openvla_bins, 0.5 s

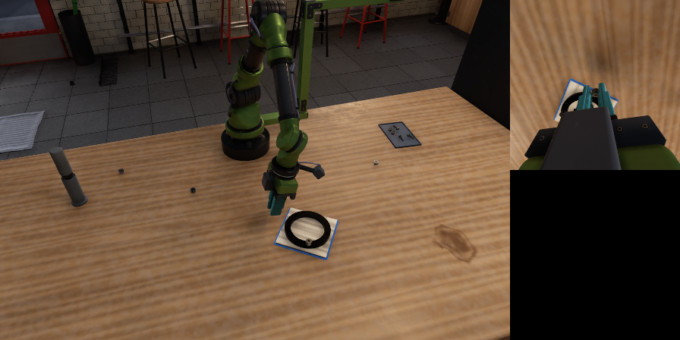R 52 100 973, -15 77 62, -25 -64 73, 15. Camera 782, -2 -76 -65

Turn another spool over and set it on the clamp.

142 141 112 148 174 78 25
